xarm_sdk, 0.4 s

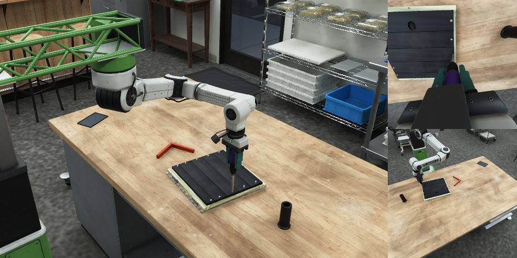R 694 -201 179, 0 0 -100, 0 -100 0, 35. Base. Camera -260 -1133 1077, 55 68 -49, 77 -63 -1
arm.set_servo_cartesian([694.4, -200.6, 179.5, -179.7, -0.1, 0.1])
arm.set_gripper_position(313)
base.move(0.0, 0.0, 0.0)

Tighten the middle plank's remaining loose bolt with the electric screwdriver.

arm.set_servo_cartesian([695.0, -198.3, 177.5, -180.1, -0.1, -0.4])
arm.set_gripper_position(0)
